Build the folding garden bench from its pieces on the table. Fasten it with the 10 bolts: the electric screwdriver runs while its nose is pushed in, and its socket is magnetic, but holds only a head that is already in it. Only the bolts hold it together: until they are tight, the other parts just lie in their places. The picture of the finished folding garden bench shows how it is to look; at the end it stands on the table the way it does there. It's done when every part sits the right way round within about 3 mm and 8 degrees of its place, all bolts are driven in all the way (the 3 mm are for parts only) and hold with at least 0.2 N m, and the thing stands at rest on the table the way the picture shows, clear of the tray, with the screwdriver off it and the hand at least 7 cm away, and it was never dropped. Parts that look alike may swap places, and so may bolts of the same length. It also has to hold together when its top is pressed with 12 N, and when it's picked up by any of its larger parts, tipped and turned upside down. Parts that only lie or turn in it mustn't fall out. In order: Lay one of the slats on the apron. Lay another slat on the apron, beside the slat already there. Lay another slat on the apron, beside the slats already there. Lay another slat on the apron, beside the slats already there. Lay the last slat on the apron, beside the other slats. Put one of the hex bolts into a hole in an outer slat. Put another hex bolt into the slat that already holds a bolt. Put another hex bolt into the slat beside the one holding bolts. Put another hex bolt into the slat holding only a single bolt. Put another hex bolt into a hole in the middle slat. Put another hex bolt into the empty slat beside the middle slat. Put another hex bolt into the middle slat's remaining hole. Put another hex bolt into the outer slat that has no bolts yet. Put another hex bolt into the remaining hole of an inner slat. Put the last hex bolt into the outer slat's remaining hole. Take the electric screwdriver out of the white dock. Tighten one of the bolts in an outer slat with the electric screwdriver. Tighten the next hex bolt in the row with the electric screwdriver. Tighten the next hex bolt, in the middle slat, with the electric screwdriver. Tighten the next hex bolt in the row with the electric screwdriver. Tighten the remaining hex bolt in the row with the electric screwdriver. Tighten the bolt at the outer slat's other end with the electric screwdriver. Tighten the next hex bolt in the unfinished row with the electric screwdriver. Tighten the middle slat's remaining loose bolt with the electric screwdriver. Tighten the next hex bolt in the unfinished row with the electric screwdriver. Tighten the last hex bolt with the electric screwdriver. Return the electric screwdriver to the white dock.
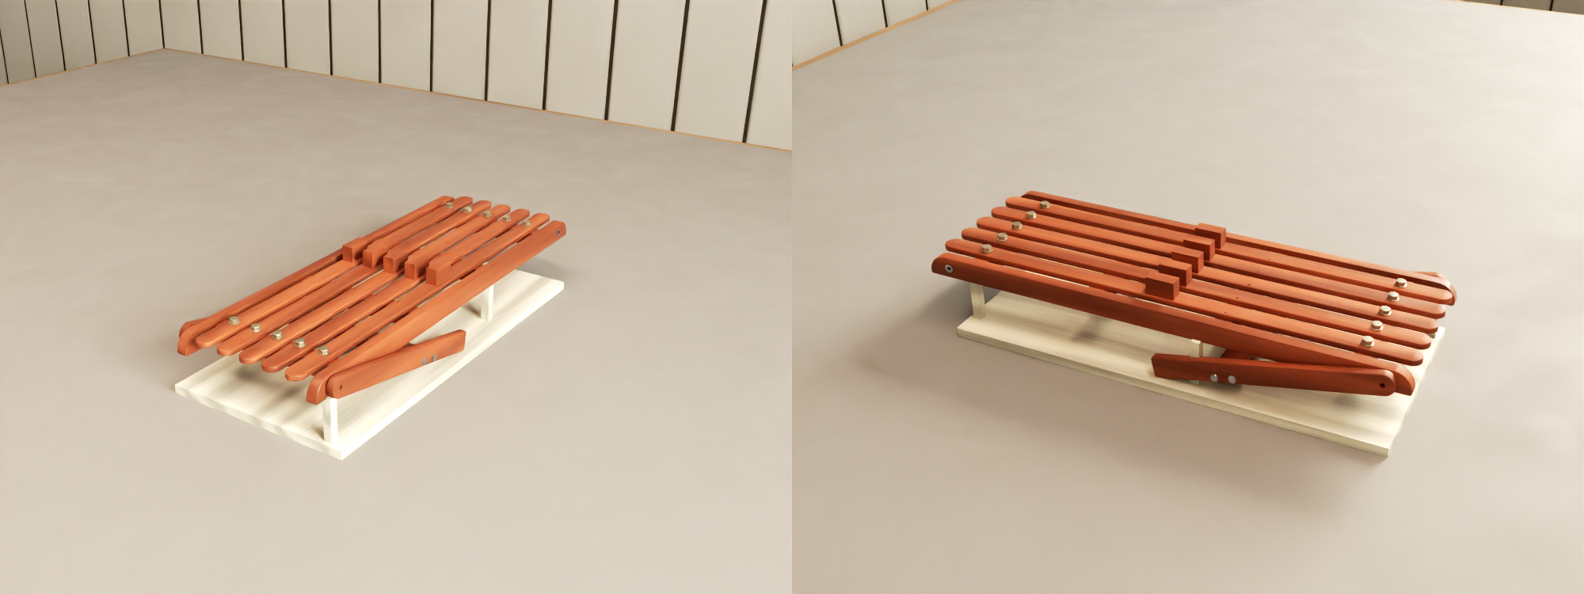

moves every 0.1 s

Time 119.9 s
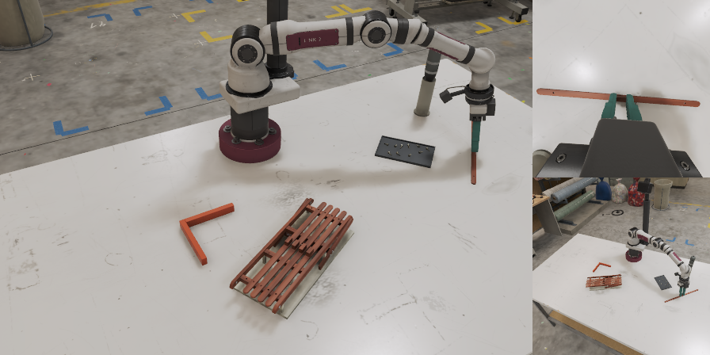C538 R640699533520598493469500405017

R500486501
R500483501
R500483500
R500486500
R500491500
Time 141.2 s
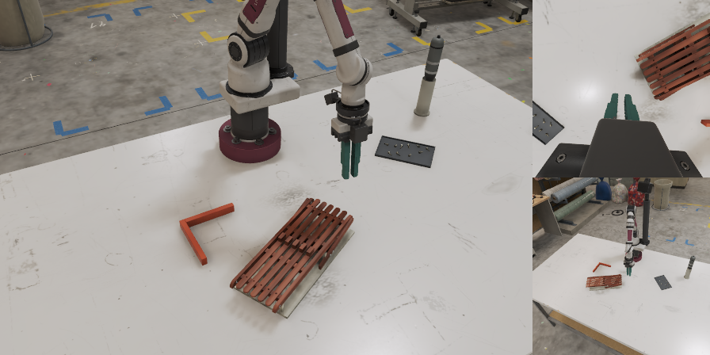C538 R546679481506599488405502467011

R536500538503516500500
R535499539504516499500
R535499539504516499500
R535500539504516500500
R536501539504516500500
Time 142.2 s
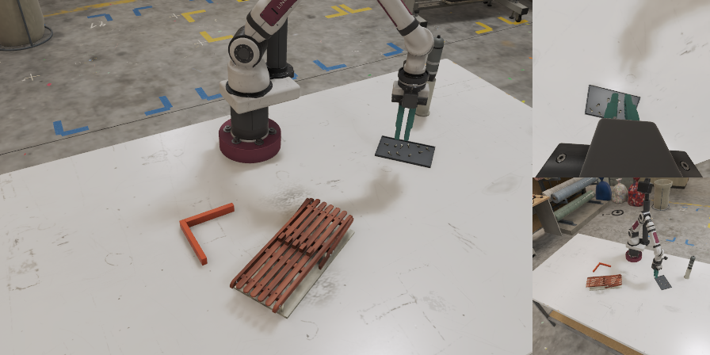C538 R583680521500600495403501524011

R521505522502509500500
R514507515501506499500
R508507509501503499500
R504504504
hold
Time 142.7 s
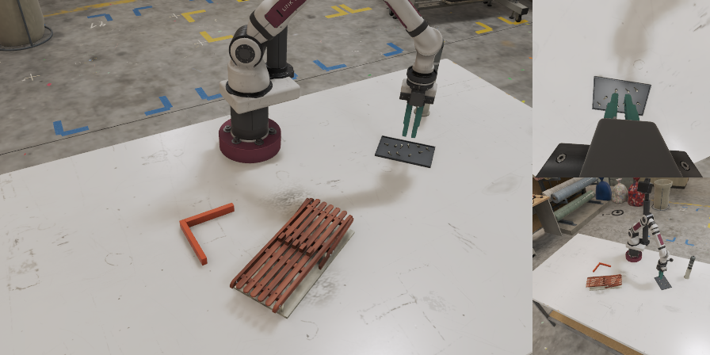C538 R589683527500600497405501532011

hold
hold
hold
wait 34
R499501501500496500500
R496502501500490500500
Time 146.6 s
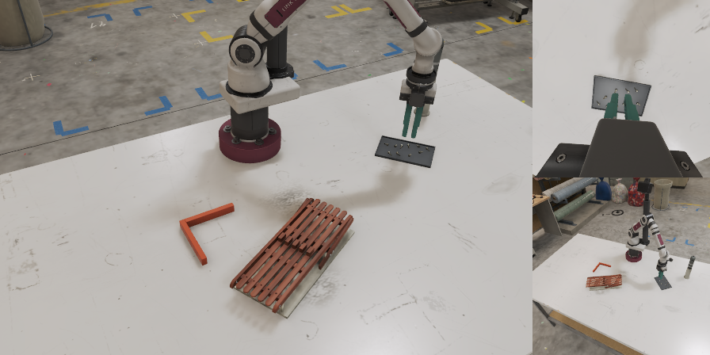C538 R589683527500600497404501527011

R494504502500483500500
R492507503500477500500
R491509504500474500500
R491510504500474500500
R491510504500475500500
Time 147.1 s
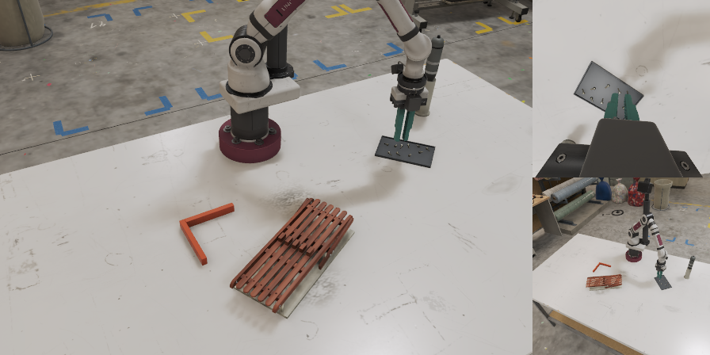C538 R584687528502600497401501483011

R491509504500476500500
R492508503500479501500
R494508503501483501500
R496509502501488500500
R498510501500493500500
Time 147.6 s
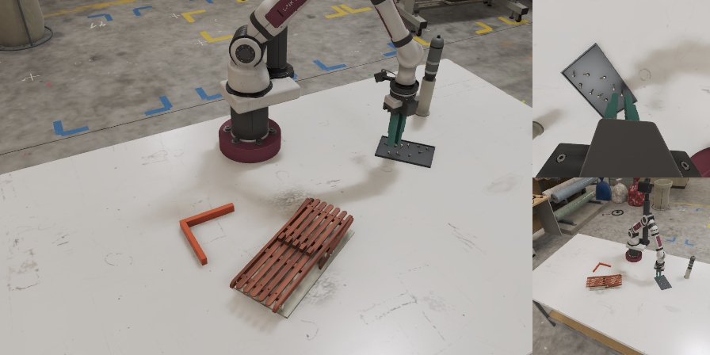C538 R581692528502600498412501453011

R499507501
hold
R499500500500500500500
hold
R500500500
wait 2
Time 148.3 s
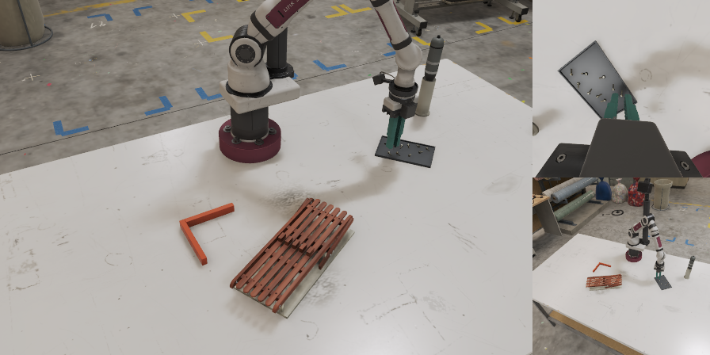C538 R581693529502600498412501452011

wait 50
R500501501
R499503502
R498504502
R498504502
R498504502
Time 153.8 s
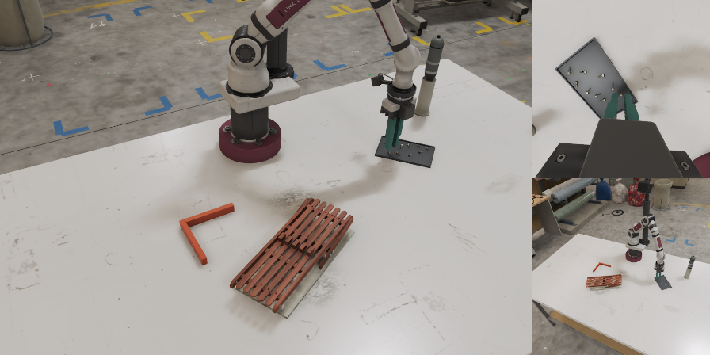C538 R580695529502600498413501451011

R498505502
R498505503
R498505503
R499505502
R499505501500499500500
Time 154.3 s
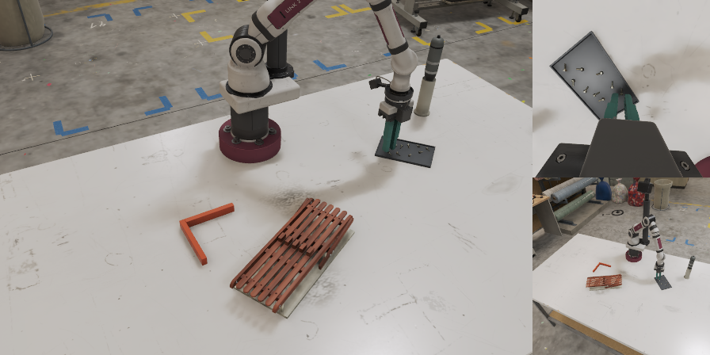C538 R579698531502600498413501452011

R499505501
R499506500
R500506500
hold
R500501500
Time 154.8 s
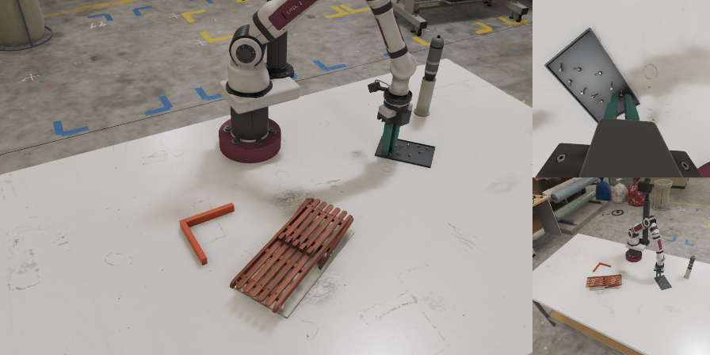C538 R579700531502600498413501451011

R500501500
hold
R500501500
hold
R500500500
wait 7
R499500500500500500489
hold
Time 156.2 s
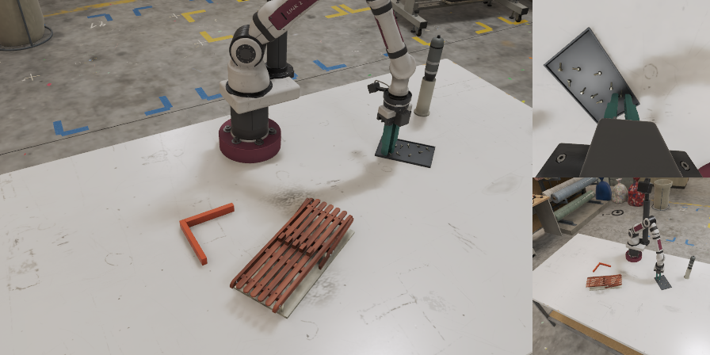C538 R579701531502600498413501451008

R500500500
hold
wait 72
R499496499
R498486497501501499500
R495479491502504497500
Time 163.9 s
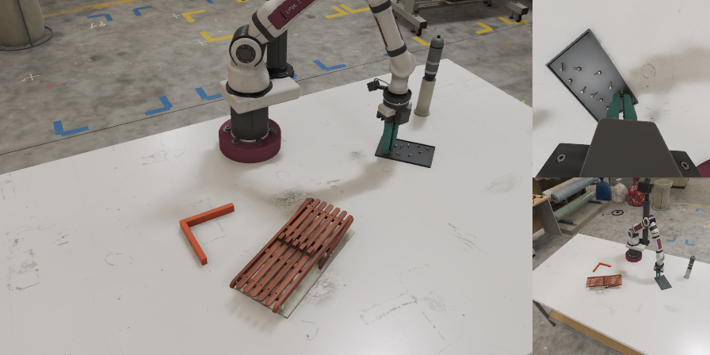C538 R578698530503600498413502451006

R489480480506510495500
R484484473508514493500
R483487471509515492500
R483489471508515492500
R483491471508515492500
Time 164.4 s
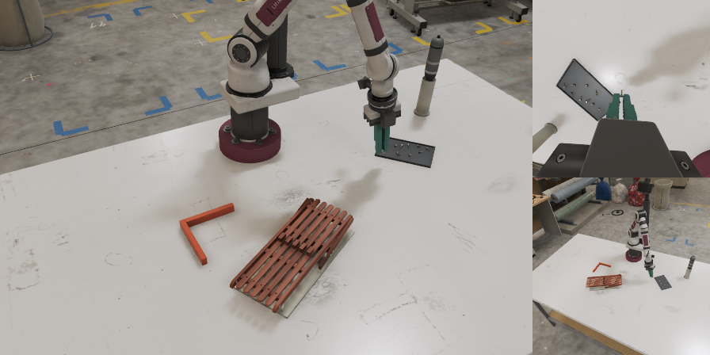C538 R570689517518598510405520475006

R482492470508515492500
R482492469509515491500
R481493468509517491500
R479493465510519490500
R477492461511519489500
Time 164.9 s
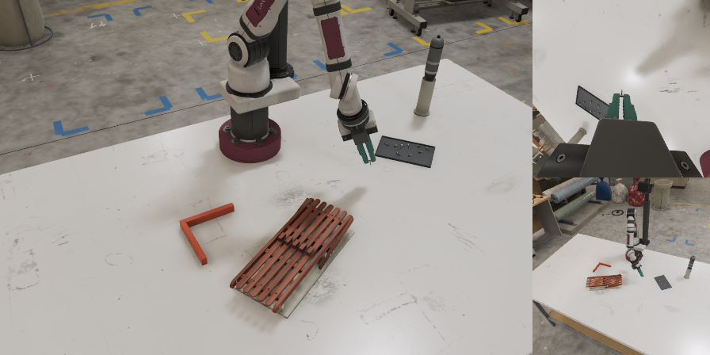C538 R559685501539590518408538509006

R477491459512520489500
R477492458512520489500
R476494457511520489500
R476494456511520489500
R477495455511521488500
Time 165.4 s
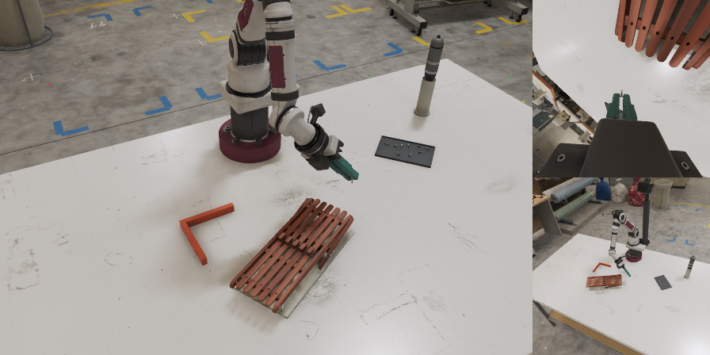C538 R545681480565574517429550550006

R478495455512521488500
R477494455512521488500
R476495455512520489500
R476496455511521488500
R475497455512521488500
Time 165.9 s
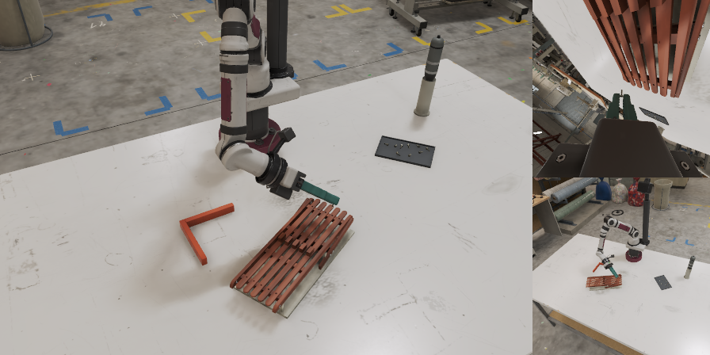C538 R533678457584555502467548581006

R474498454512521488500
R473500453512521488500
R473501453512521488500
R473502453512521488500
R474503453512522488500
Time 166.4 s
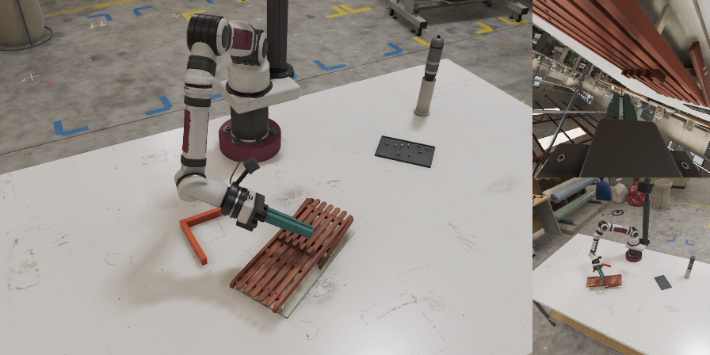C538 R519678433591536480509530595006

R475505455511521489500
R476507457510520490500
R479508462510518490500
R482509469508515492500
R487510478506511495500
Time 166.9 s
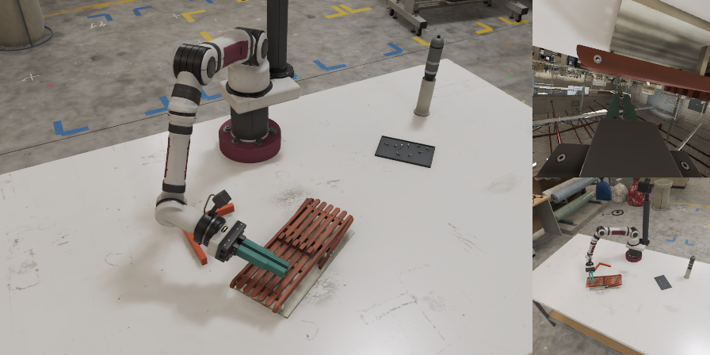C538 R507681412586525456544508590006

R493512489503506497500
R497512496501503499500
R499507499
hold
hold
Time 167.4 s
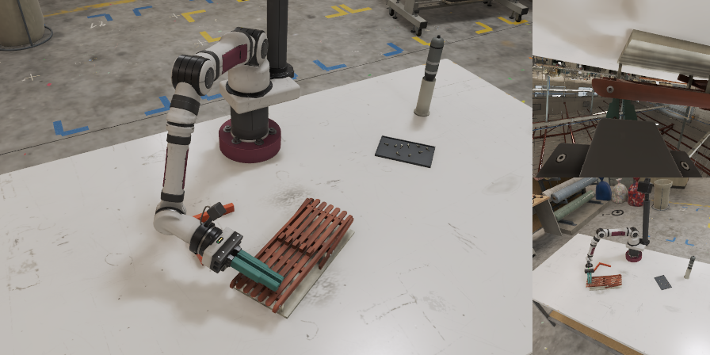C538 R505685409584524451549504587006

hold
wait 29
R499500498
R498500496
R498500496
R499499497
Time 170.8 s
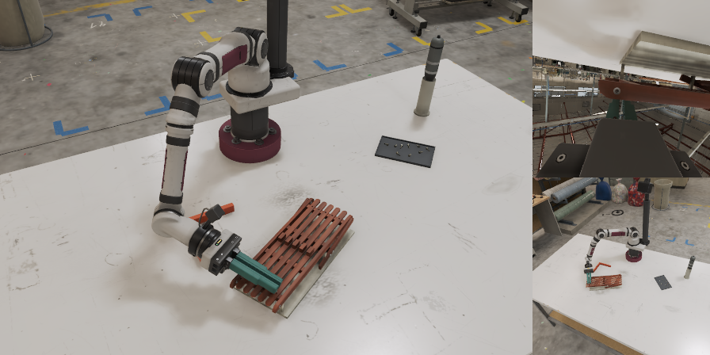C538 R504685408584524452549504587006

R500500498
R500501499
R500502500
R500502500
R500502500
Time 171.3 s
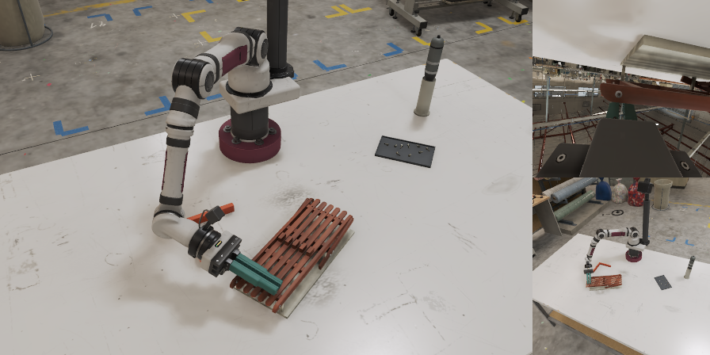C538 R504686407584524451549504587006

hold
R499502500
hold
R500502500
R500503500
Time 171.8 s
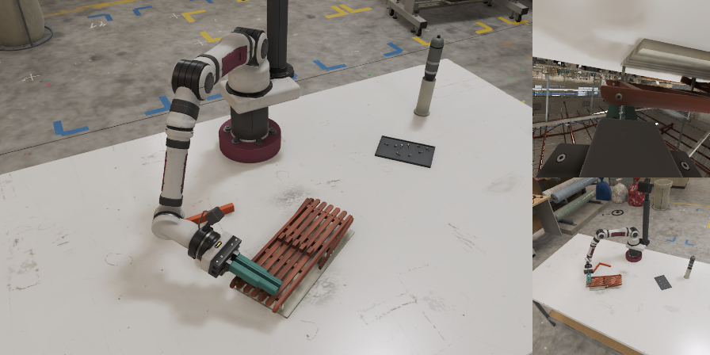C538 R504686407584524452549504587006

R499504500
R500500500
hold
hold
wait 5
R499501501
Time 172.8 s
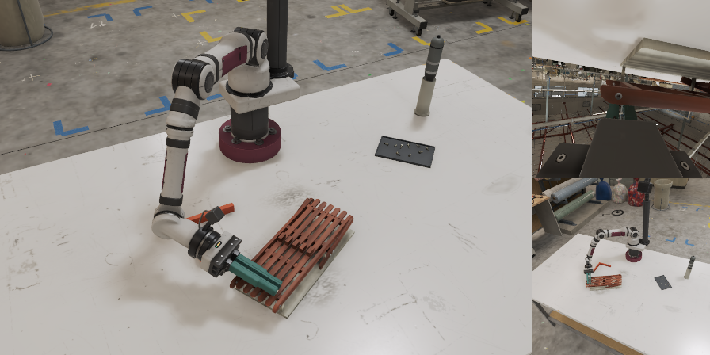C538 R504686407584524451549504587006

hold
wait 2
R501500500
R501500499
R499500499
hold
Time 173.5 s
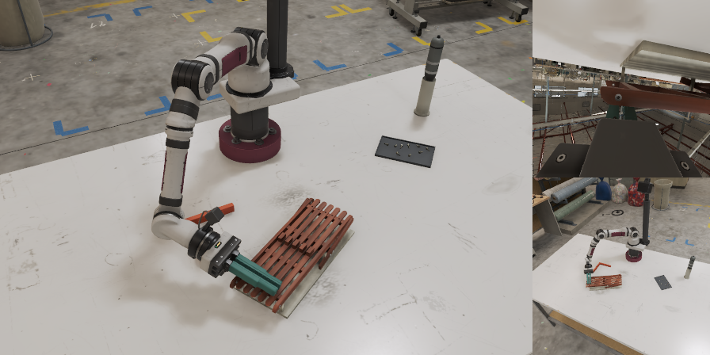C538 R504686407584524452549504587006

hold
R500501500
hold
R501502500
R501502500
R500502500
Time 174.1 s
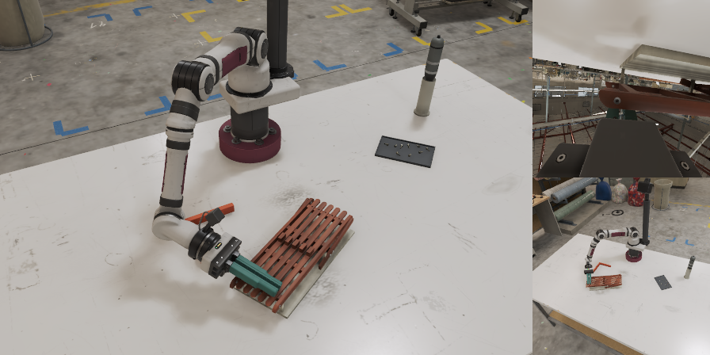C538 R504687407584524451549504587006

hold
R499501500
R500502500
hold
R500500500500500500500
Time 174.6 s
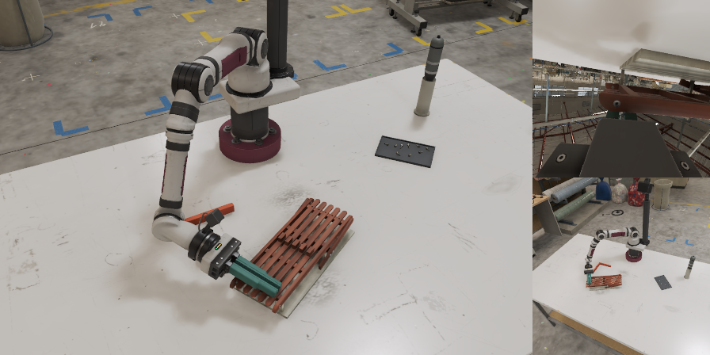C538 R504688407584524452549504587006

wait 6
R500500500500500500515
R500500500500500500504
hold
hold
hold
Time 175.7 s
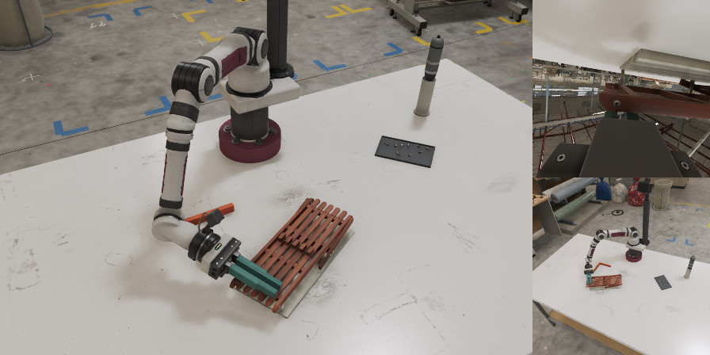C538 R504688407584524452549504587010

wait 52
R500498500
R500494499
R501490502500499501500
R505486508499495503500
R510486515496490506504
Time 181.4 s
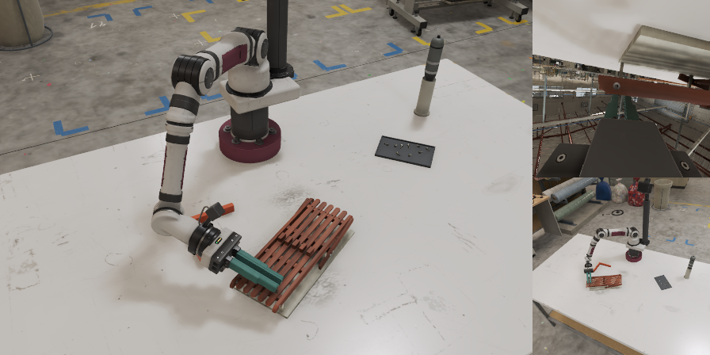C538 R505683409585526454546506588010

R517489523494484509500
R522493529493479511500
R523495533491477511497
R522496534490477511500
R522496533490476510500
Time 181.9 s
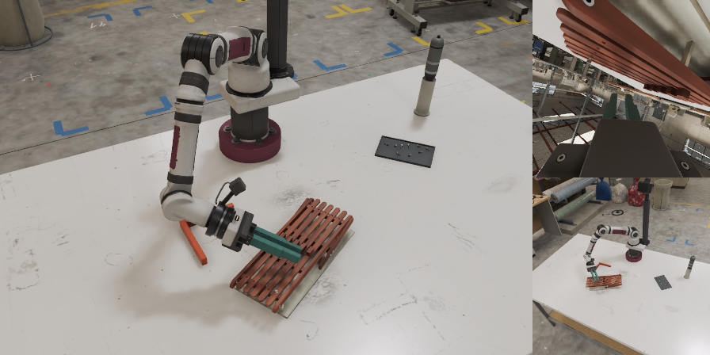C538 R515680424590538480510525596011

R521497532490476509500
R520498532490476509500
R519499532489476508500
R519499531489476507500
R519499530489475507500
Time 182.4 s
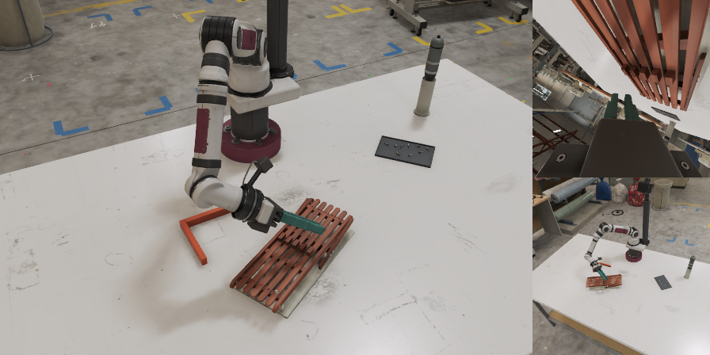C538 R525679440585552509465542584011

R518499530489475506500
R518500530489476505500
R518501530488476504500
R518501530488475504500
R518501529488475504500
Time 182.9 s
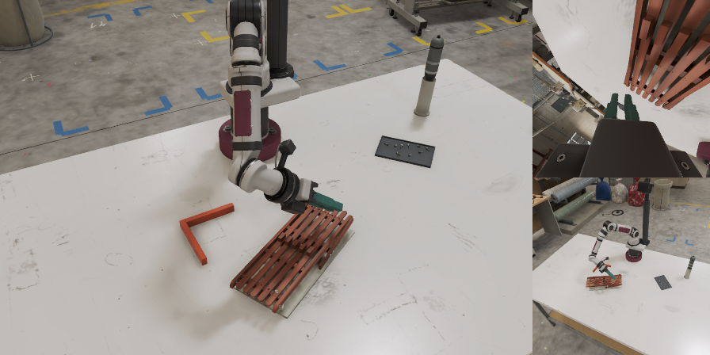C538 R534679454569565531430551549011

R518501529489475503500
R518500529489475502500
R517501528489476501500
R517502526489476501500
R517502526489475500500
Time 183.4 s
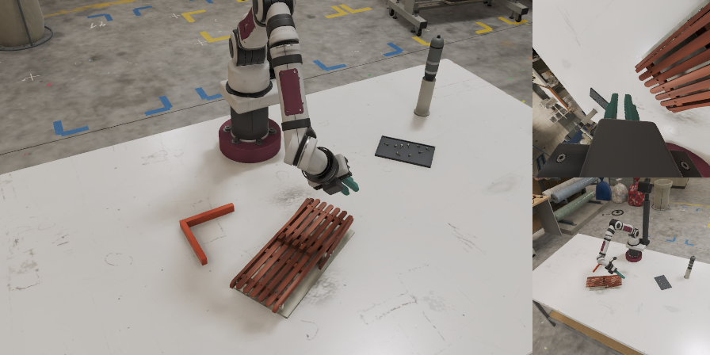C538 R543679467551575542416553507011

R517502526489475500500
R517502526490476500500
R517502525490476499500
R517502525490476498500
R517502525491475498500
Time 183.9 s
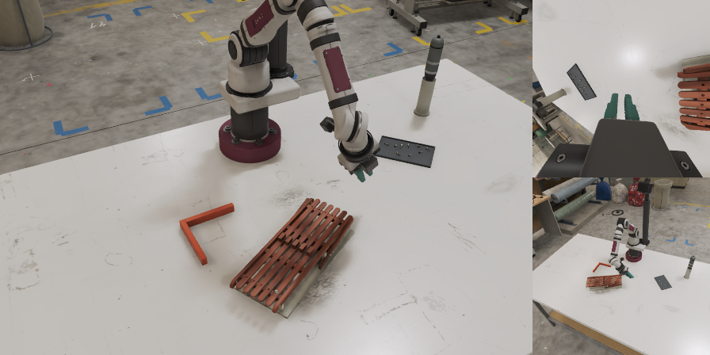C538 R554680481528585544426549453011

R516502524491475498500
R516502524491476498500
R516504524491476498500
R516504523491476497500
R517504522492475496500
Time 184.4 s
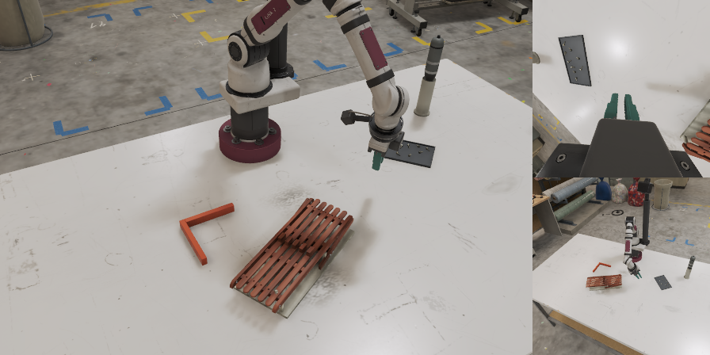C538 R564682493511592537459538417011

R518505522492475497500
R518505523492475497500
R518505522493476496500
R518505522493476496500
R519505522493475496500
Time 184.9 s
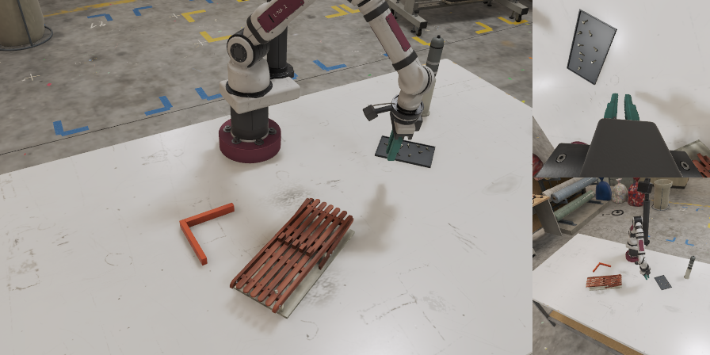C538 R576684504501597525504525403011

R519505522493475496500
R519506522493475495500
R519507522493475495500
R518507522494475496500
R518507522494476496500
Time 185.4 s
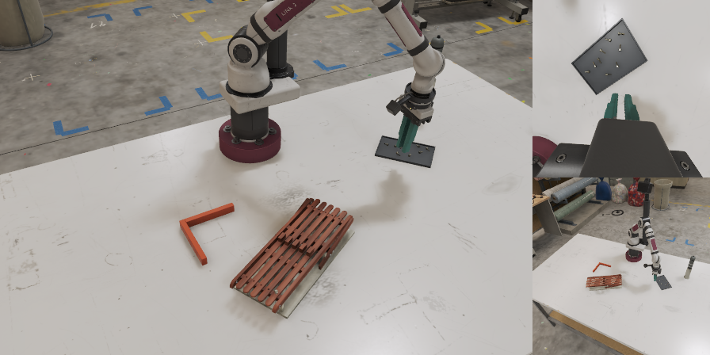C538 R587687516498599511551511414011

R517507521495477496500
R516506518495479496500
R513505514496483496500
R510507511498488497500
R507509507499492498500
